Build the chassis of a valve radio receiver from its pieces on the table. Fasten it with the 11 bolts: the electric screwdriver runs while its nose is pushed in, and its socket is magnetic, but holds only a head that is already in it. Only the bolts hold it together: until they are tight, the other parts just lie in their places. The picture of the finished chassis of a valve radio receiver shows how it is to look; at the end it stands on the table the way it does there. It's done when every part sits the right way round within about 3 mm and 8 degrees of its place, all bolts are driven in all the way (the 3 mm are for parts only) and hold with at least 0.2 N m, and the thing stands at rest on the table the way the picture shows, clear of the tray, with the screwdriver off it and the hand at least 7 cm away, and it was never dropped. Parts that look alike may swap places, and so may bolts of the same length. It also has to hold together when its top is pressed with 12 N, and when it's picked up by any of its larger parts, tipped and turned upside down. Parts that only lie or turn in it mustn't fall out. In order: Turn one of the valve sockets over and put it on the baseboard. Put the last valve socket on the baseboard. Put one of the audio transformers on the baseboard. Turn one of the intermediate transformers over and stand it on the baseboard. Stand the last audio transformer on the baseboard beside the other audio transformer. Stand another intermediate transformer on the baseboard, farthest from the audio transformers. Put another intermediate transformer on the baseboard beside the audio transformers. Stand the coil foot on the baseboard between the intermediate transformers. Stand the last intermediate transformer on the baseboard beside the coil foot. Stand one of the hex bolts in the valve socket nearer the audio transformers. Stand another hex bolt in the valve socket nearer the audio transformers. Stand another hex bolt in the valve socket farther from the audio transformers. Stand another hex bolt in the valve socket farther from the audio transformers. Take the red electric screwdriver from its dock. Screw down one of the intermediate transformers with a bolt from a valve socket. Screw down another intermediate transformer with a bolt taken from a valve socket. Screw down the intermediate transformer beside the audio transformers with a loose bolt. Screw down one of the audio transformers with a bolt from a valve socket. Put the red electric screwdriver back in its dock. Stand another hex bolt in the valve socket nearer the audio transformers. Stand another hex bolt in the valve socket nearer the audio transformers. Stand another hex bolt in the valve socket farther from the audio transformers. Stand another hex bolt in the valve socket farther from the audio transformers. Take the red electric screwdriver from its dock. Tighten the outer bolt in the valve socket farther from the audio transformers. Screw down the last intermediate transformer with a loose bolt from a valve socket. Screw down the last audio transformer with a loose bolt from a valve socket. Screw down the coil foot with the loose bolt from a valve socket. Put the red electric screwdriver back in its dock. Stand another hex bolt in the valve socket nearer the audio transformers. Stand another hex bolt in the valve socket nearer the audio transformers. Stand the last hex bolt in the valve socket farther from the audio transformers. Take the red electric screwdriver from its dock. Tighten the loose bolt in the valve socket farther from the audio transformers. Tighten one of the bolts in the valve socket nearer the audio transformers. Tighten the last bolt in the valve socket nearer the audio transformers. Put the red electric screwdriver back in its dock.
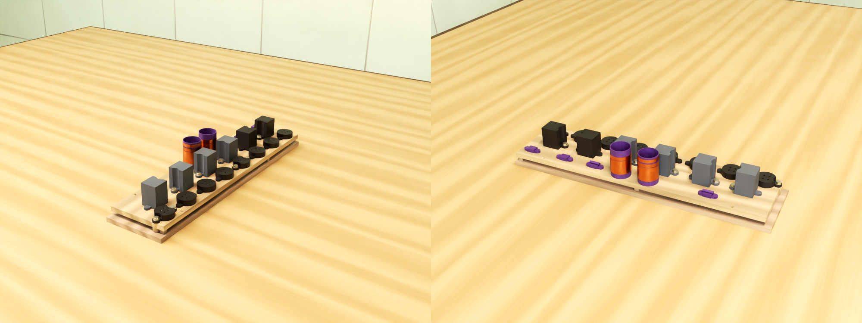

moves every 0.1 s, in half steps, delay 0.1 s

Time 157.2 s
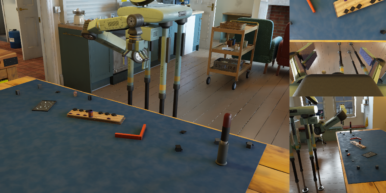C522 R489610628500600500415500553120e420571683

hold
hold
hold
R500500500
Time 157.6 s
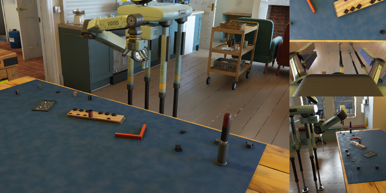C522 R489610628500600500415500553120e420570683

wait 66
R500500500500500500460
R506506494500502500460
R518512484500506500460
R535522471500510500460e518508457
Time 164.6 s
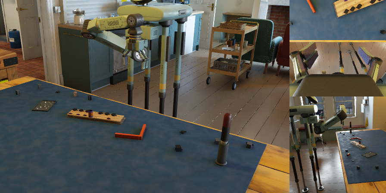C522 R490610628500600500416500554110e421570682

R550534458500516500460e528522433
R560544448500520500460
R563546445500520500460e544518432
R567546444498520499464e548536425
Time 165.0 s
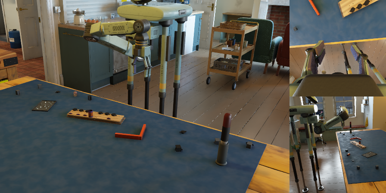C522 R501618618500600501424499564068e429573666

R568546444498522499500
R570544441499522498500
R569542439498522501500
R565544440498522501500
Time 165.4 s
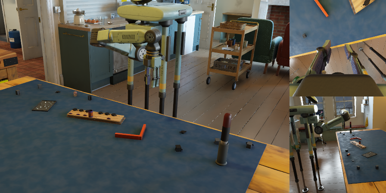C522 R514627607500600501433499575037e439578655

R563544441498522499500
R565546440498522499500
R568546442498522499500
R568548444498522499500
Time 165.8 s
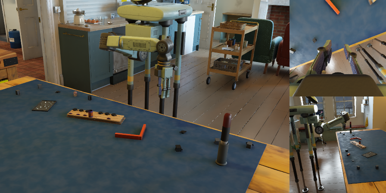C522 R528637594500600501447499585037e454582644

R566550442498522499500
R563548441498522499500
R567548440498522499500
R559546446498520499500
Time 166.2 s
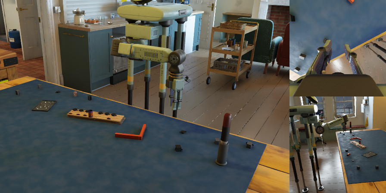C522 R543647582500600501461499592037e471588636

R545546457498516499500
R529544470498510499500
R518546482499506498500
R505546490
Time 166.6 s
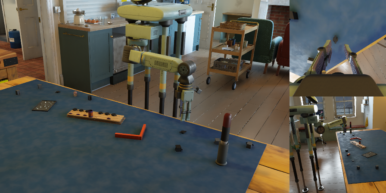C522 R553658573501600501472499596037e485595632

R501548498
R501544498498500501500
R499538498
R500524500
